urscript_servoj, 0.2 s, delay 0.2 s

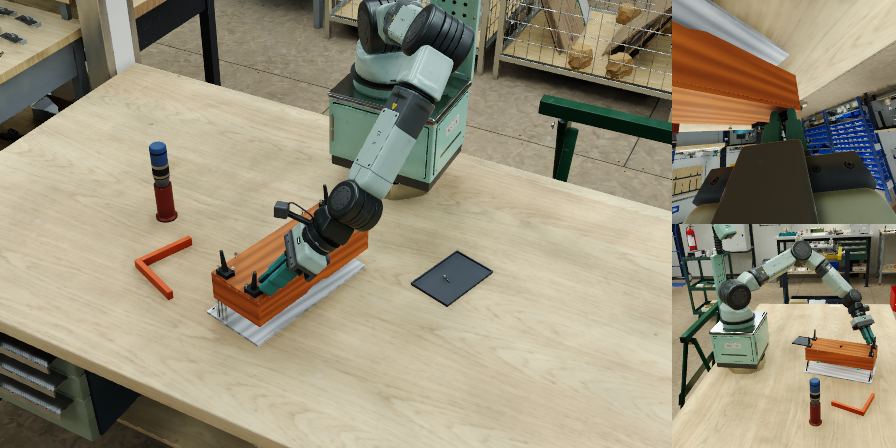R joints -43 65 -37 87 -24 29 -79, 602 26 137, 40 -57 -72, 80 59 -3, 11. Camera 1664 733 1239, -70 -38 -61, -47 88 0
servoj([-0.7465, 1.1322, -0.6403, 1.5209, -0.4111, 0.5009, -1.3824])
rq_move(225)

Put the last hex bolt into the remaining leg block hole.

servoj([-0.8248, 1.0642, -0.6610, 1.6183, -0.4523, 0.4494, -1.3867])
rq_move(179)
